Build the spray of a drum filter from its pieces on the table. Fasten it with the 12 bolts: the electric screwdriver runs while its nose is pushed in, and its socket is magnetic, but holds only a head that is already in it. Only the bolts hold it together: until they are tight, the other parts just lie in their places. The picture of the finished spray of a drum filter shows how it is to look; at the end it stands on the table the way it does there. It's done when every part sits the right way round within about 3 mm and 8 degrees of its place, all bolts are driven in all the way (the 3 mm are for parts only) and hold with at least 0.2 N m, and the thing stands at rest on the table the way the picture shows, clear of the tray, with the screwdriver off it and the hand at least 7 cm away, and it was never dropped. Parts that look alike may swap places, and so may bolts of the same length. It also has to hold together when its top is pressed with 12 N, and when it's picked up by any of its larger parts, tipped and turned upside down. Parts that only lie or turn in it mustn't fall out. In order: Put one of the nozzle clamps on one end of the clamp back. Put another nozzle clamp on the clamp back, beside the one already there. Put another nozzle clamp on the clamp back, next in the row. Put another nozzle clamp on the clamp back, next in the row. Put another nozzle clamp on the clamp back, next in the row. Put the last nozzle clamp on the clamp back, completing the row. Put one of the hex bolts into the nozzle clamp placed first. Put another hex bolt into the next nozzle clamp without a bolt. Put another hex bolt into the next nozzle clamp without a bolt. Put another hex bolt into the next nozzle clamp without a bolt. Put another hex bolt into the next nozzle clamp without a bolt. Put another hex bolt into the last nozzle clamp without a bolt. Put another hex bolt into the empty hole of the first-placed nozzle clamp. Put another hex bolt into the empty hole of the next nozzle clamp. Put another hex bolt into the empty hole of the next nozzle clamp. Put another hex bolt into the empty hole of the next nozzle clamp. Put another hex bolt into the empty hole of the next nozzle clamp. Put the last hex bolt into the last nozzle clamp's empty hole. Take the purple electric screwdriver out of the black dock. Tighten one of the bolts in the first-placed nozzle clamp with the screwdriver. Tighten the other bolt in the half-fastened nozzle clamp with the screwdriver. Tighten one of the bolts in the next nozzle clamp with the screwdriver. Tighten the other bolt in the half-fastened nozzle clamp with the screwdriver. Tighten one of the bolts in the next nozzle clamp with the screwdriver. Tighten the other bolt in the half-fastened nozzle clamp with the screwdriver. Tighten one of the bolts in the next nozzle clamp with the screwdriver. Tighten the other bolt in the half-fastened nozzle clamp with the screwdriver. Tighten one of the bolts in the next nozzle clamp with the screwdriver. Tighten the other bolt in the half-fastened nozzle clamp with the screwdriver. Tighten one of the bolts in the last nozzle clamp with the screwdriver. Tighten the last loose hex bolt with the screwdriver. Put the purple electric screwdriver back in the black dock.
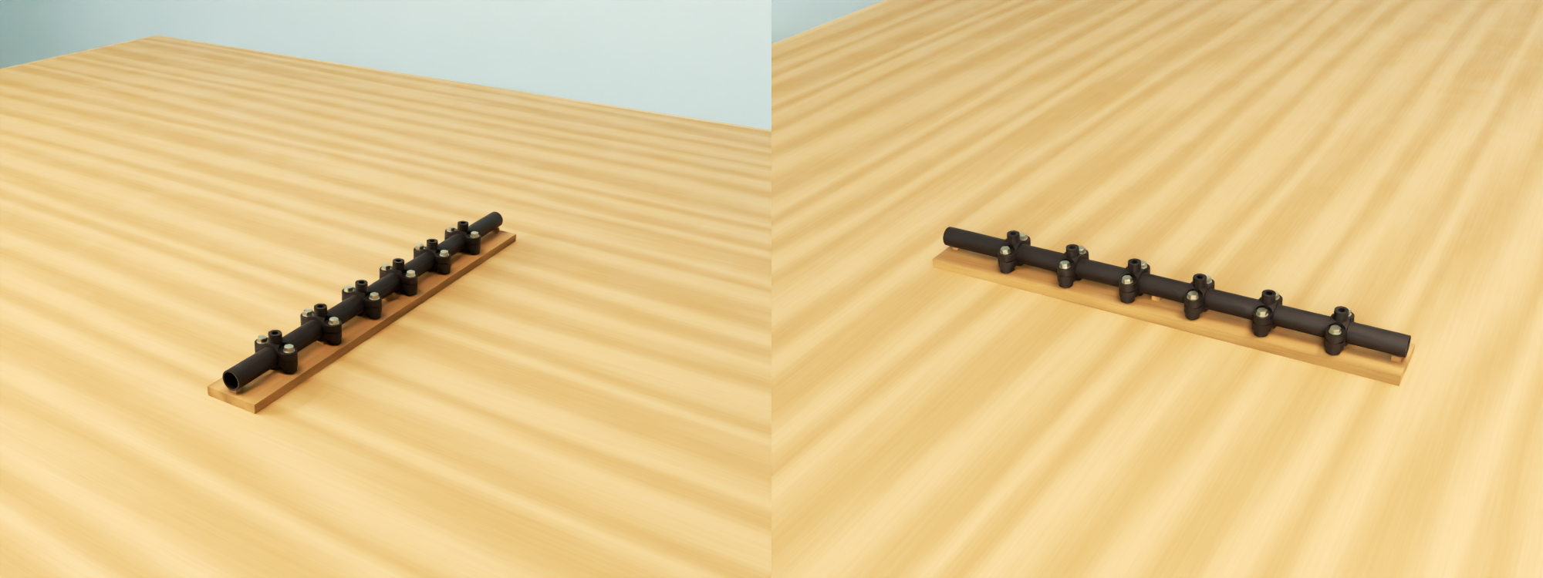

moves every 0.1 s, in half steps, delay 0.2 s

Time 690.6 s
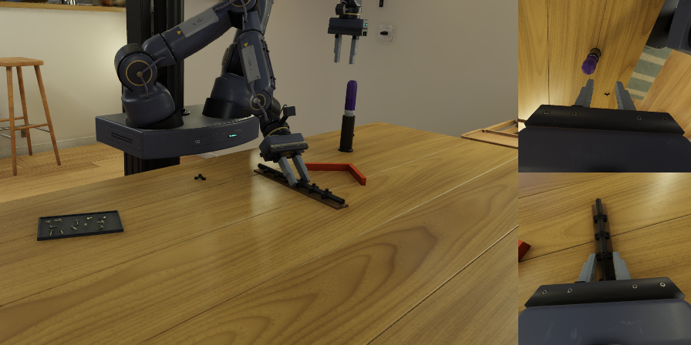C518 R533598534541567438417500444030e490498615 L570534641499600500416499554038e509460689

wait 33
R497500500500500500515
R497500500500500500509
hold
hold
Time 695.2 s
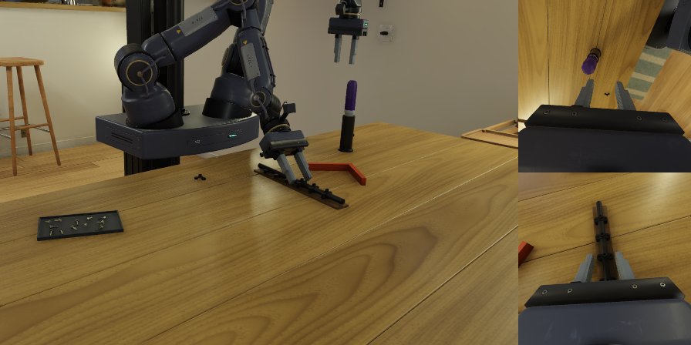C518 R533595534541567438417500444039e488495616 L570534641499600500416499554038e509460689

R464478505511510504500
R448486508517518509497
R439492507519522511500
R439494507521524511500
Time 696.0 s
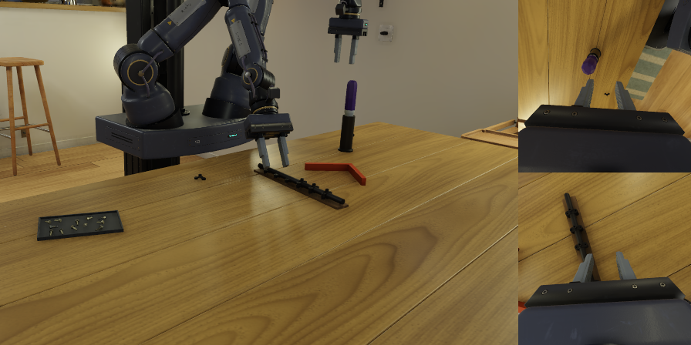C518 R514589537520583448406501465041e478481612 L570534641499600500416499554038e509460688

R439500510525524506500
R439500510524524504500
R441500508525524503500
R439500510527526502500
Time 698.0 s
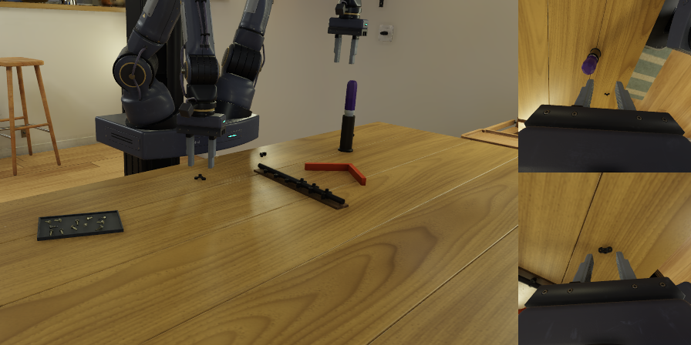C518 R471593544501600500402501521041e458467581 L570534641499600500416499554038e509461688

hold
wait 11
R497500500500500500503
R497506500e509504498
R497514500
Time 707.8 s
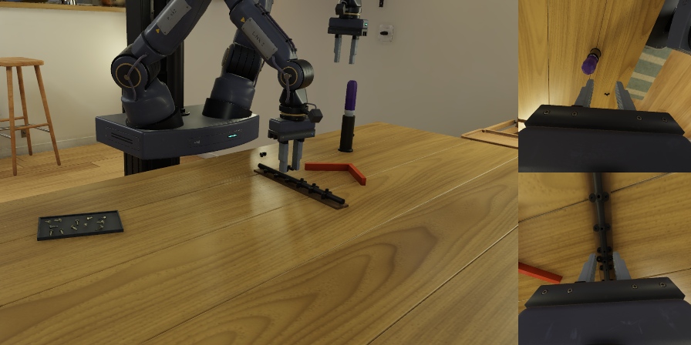C518 R526594543500600502419501441030e475482570 L570534641499600500416499554038e509461689

R501512494
R499510498
R498508501
R497506500
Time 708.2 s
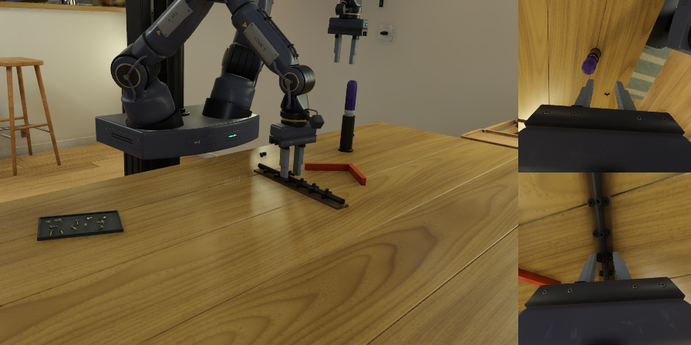C518 R527597542500600502419501441030e477484569 L570534641499600500416499554038e509461689

R497504500
hold
hold
hold
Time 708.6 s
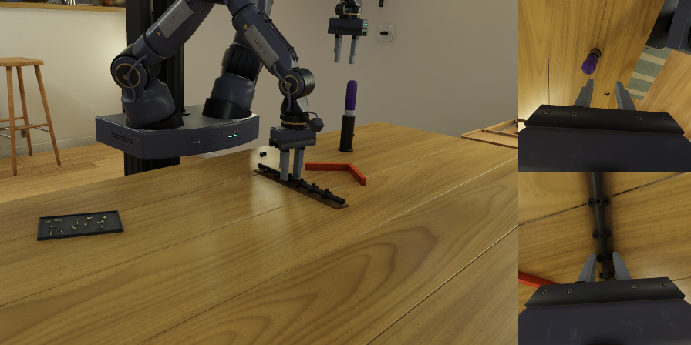C518 R527598542500600501419501441030e477485569 L570534641499600500416499554038e509461689

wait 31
R500500500502500499514
R500500500502500499509
hold
hold
hold
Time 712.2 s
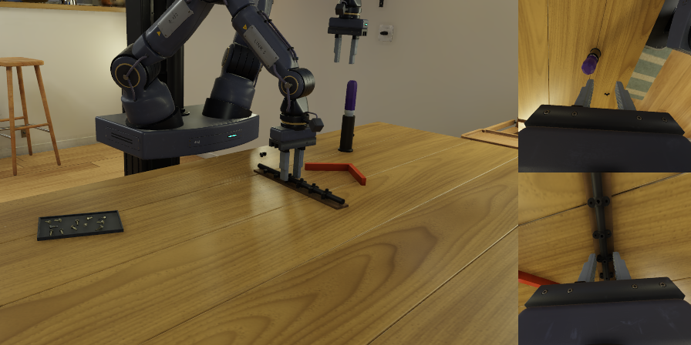C518 R527598542500600502419502441030e477485568 L570534641499600500416499554038e509461689

R497498500
hold
R497494500
R498486501
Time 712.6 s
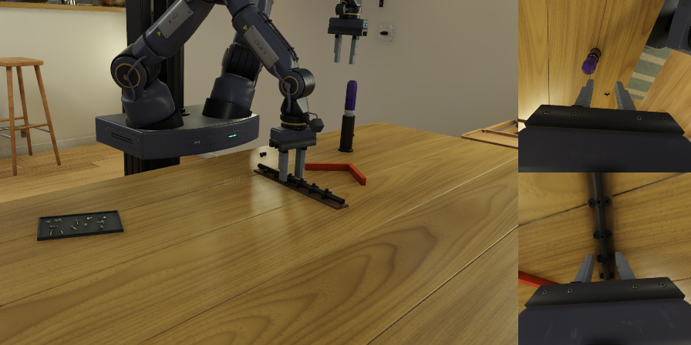C518 R527598542501600502419502441039e477485568 L570534641499600500416499554038e509461689

R498480501
R498476501
R497472502499502498500
R495468509498506494500
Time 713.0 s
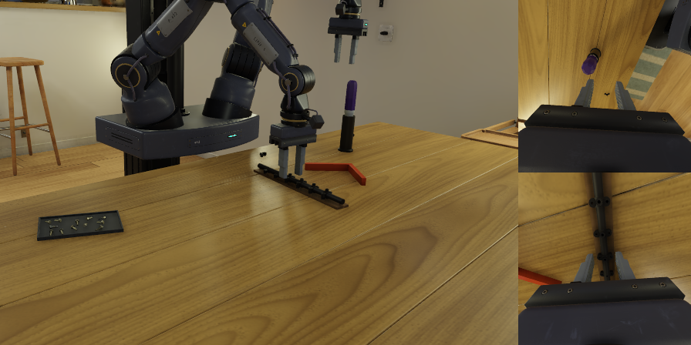C518 R527595542501600502419502441039e475483569 L570534641499600500416499554038e509461689

R492476519499516488500e479472522
R491484525496524482500
R492492529496528478500
R493496526498528478500
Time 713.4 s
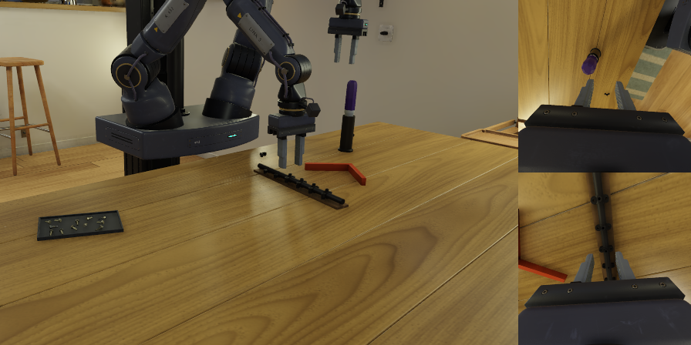C518 R526590545507600501415506448039e470477573 L570534641499600500416499554038e509461689

R493498523501530479500
R492498522503530478500
R493496523504530479500
R493496523505530481500
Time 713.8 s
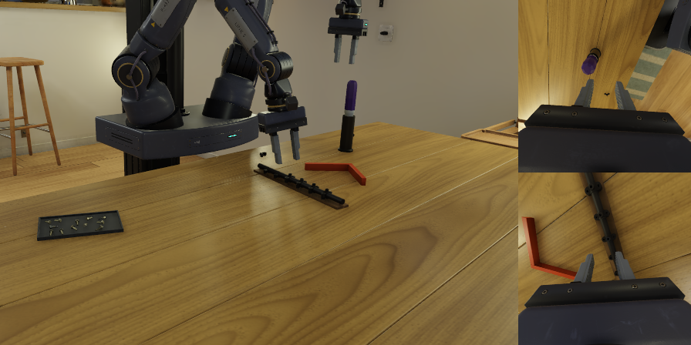C518 R525589551523597496407521469039e465472576 L570534641499600500416499554038e509461689

R493498523505530481500
R493498523506530482500
R491498525509530483500
R491500525509530483500
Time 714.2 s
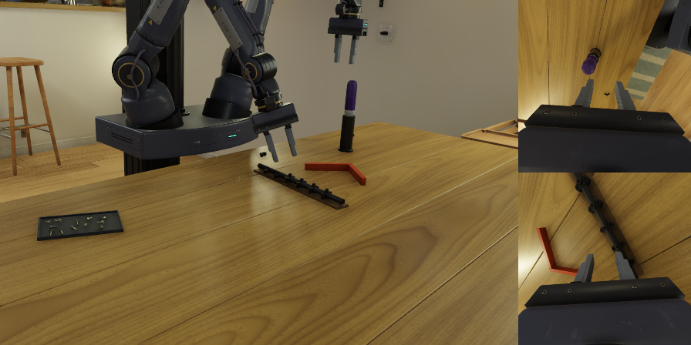C518 R524589556537593493407536492039e461469577 L570534641499600500416499554038e509461689

R491500525510532484500
R491500525513532485500
R493500526513530485500
R491500527515530486500
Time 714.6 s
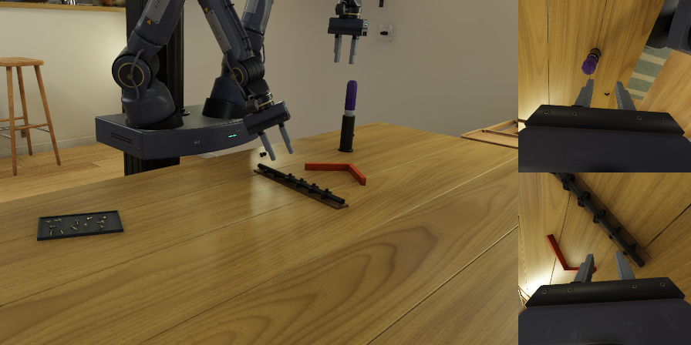C518 R522589561546588490413547517039e458468576 L570534641499600500416499554038e509461688

R491498527516530488500
R491498527517532489500e492502483
R493498526517530492500
R491498527518530494500
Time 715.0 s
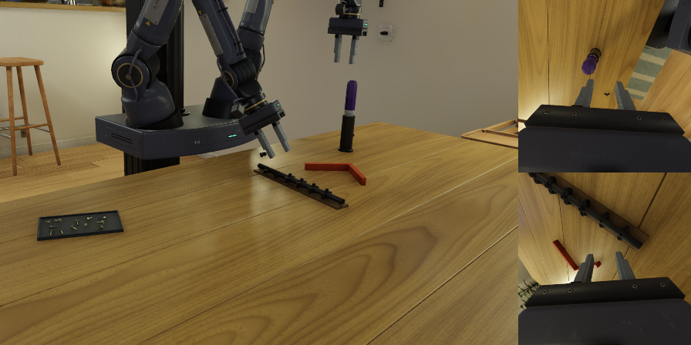C518 R521589567552585488425552542039e457468572 L570534641499600500416499554038e509461688

R491498527518530494500
R491500527519530495500
R494500528519530495500
R492498529520530497500
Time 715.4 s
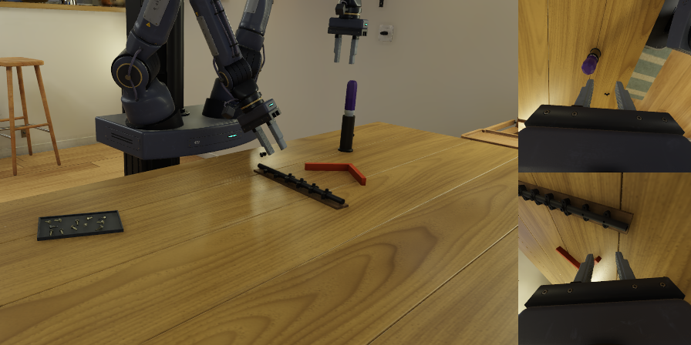C518 R519589573553584487441548565039e456468572 L570534641499600500416499554038e509461689

R491498527520530500500
R493498526520532502500
R493500526520532502500e506494523
R493500526518530504500
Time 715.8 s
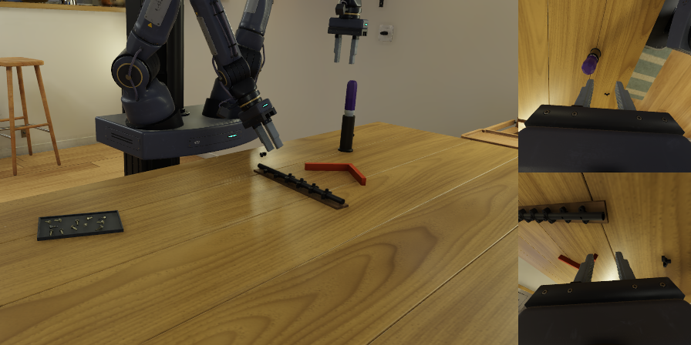C518 R518588579551585488459537583039e457467576 L570534641499600500416499554038e509461688

R491500525518530506500e502492539
R491500525519530508500
R493500526519530508500e501496524
R493502526517530509500e505504486
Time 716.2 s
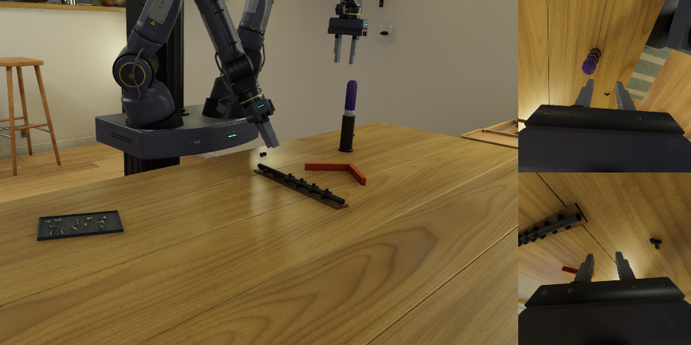C518 R517589584545589488480523595039e457466583 L570534641499600500416499554038e509461688

R491504525517530512500
R492504522515530513500
R490504523514530515500
R491502525514530515500
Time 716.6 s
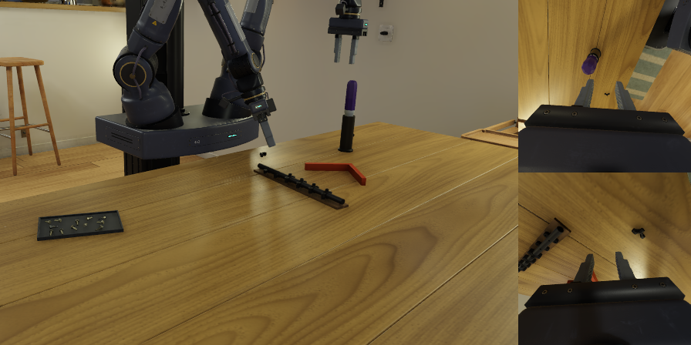C518 R516589590535593491501509600039e459467579 L570534641499600500416499554038e509461688

R493502523512530516500
R492504522512530519500
R492506522512530519500
R493506521510530520500
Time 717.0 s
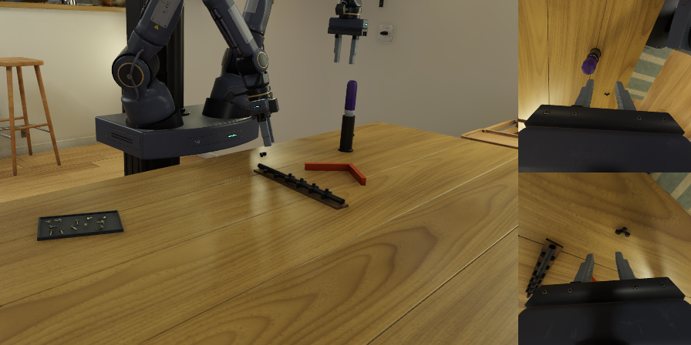C518 R514590595522597494524501597039e462470574 L570534641499600500416499554038e509461688

R493508526508528519500
R491512530508528519500e530518509
R491510527504520515500
R493508523502510509500
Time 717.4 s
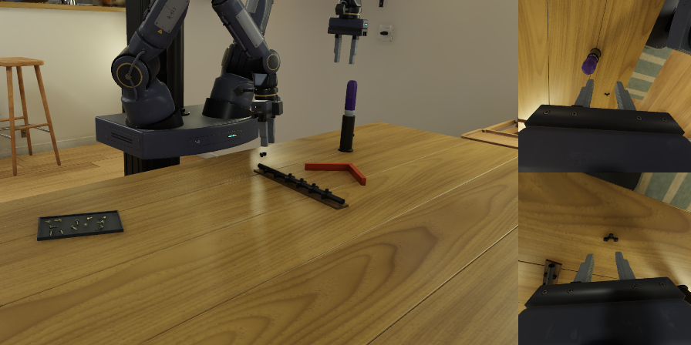C518 R513592600506600498545499589039e468474574 L570534641499600500416499554038e509461688

R494506515
hold
hold
hold
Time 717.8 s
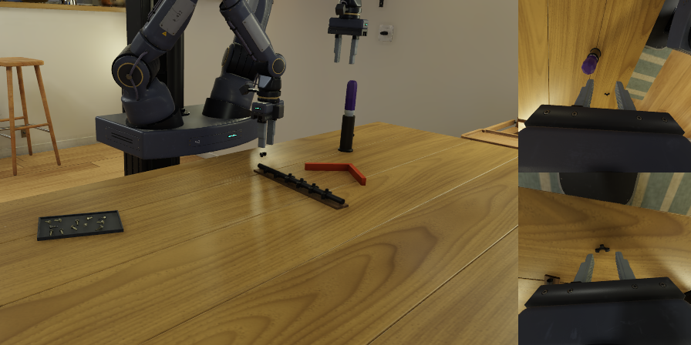C518 R512594605500600499551501586039e470476576 L570534641499600500416499554038e509461688

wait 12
R496504498
R493510498502502499500
R492518496
R490522497502500499500
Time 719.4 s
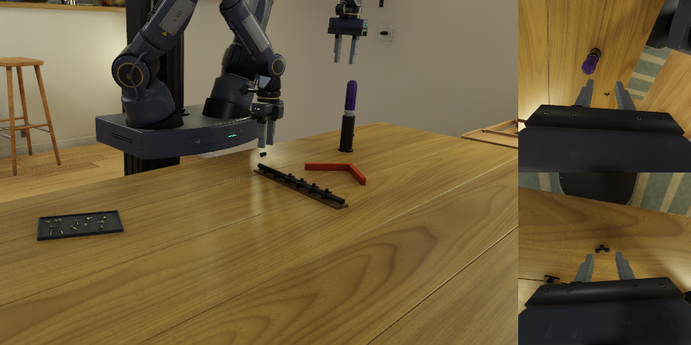C518 R512595604500600499551501586039e471476575 L570534641499600500416499554038e509461688

R492522499
R496520498
R499512498
R498508501
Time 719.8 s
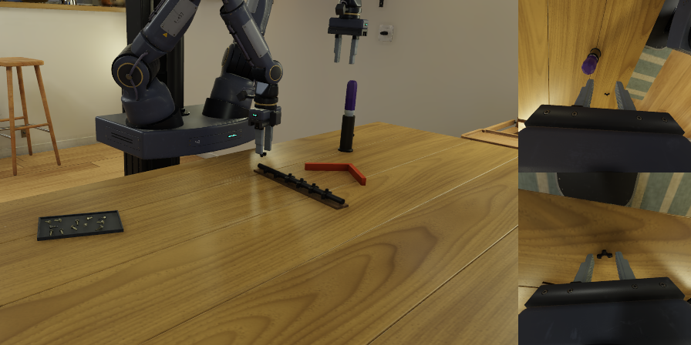C518 R510600604500600500552500586039e473478575 L570534641499600500416499554038e509461688

R498504501
hold
R497498500500500500488
hold
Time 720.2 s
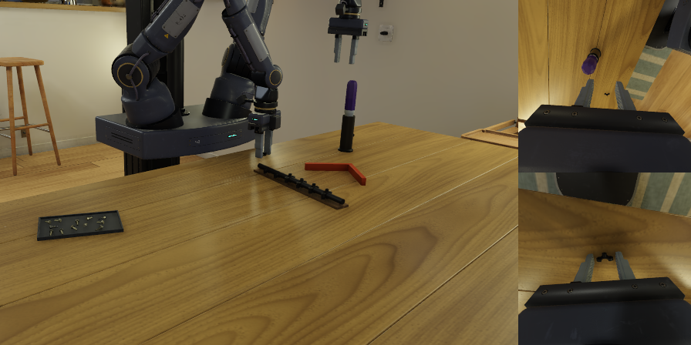C518 R511601604500600500552500586039e474479576 L570534641499600500416499554038e509461688

hold
hold
hold
hold
hold
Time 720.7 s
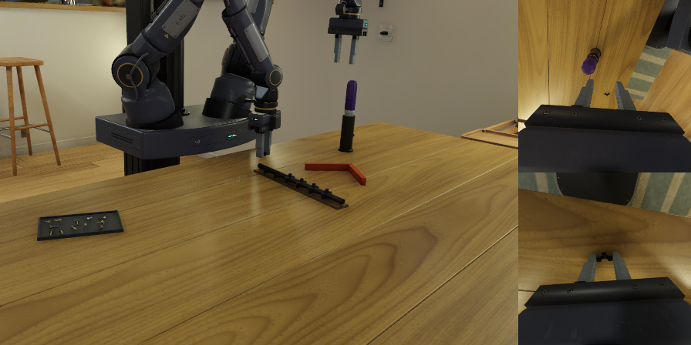C518 R510601604500600500552500586030e474479576 L570534641499600500416499554038e509461688

R500500500500500500496
hold
R497498500
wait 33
R498498501
R498492501500498497500
R499488498501492494500
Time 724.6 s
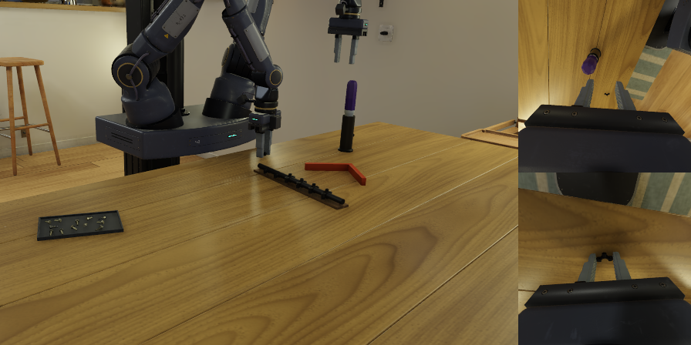C518 R511601604500600500552500586030e474479576 L570534641499600500416499554038e509461688

R499492498500482490500
R497496500499472486500e486486511
R497496500498468481500
R499496498496468482500
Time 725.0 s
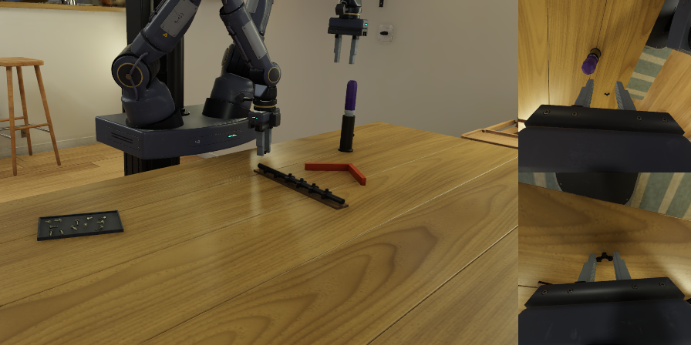C518 R511600604506600500543497590030e471477576 L570534641499600500416499554038e509461688

R499498498496468485500
R500500497495468487500
R500500500495468487500
R499500498493468488500
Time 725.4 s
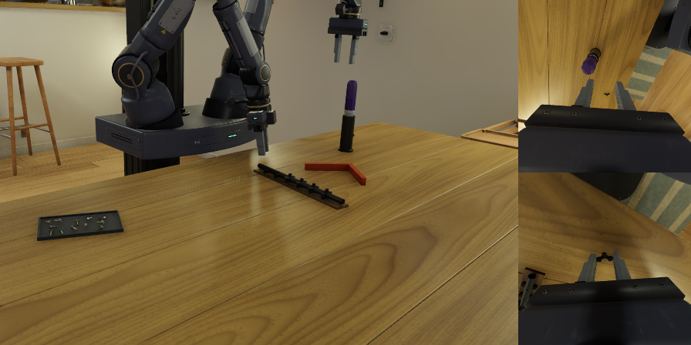C518 R511599603518598501518496598030e469474579 L570534641499600500416499554038e509461688

R499500498492466486500
R500500500491466489500e496488544
R500498500490466490500
R500498497490468490500
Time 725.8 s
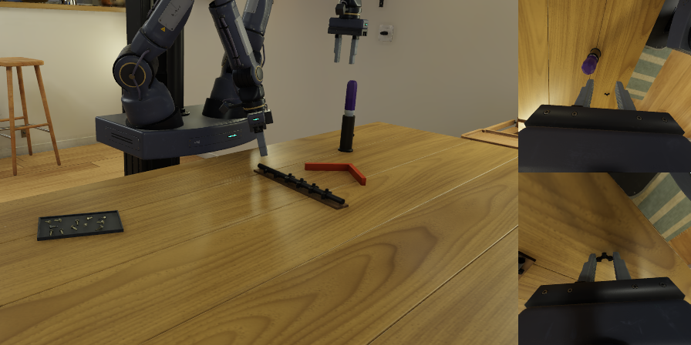C518 R511600603527596501492501600030e468472586 L570534641499600500416499554038e509461688

R500500497489468493500
R499502498488468494500e495500595
R499500498489468496500e492506610
R502494499488466494500
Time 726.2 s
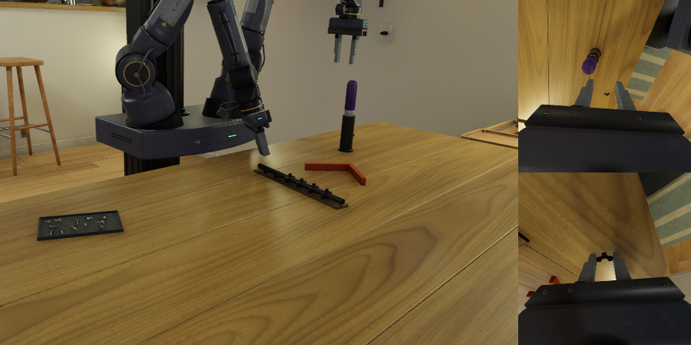C518 R512600603532595502468509594030e467471602 L570534641499600500416499554038e509461688

R499496498488466497500
R498498501487466500500
R498500501487466500500
R497500500487466500500
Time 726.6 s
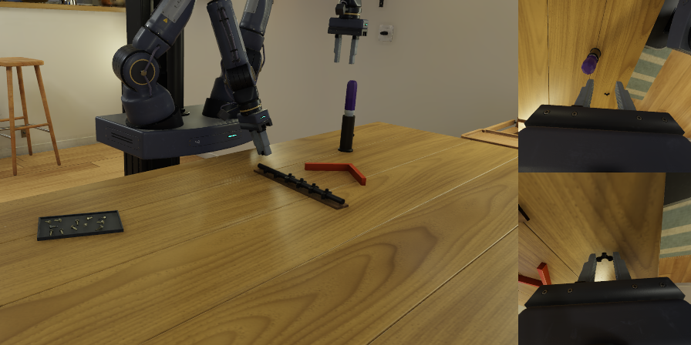C518 R512600603534594502445519581030e465472615 L570534641499600500416499554038e509461688

R496498501488466501500
R496498501488468504500
R496498501489466506500
R497500502489466506500
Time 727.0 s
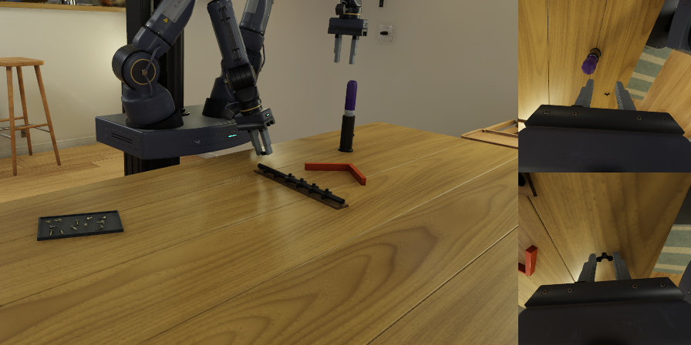C518 R512600603533594502426525562030e465472616 L570534641499600500416499554038e509461688

R494500502491468507500
R494498502489468509500
R496498501490466510500e498512537
R497500502493466511500
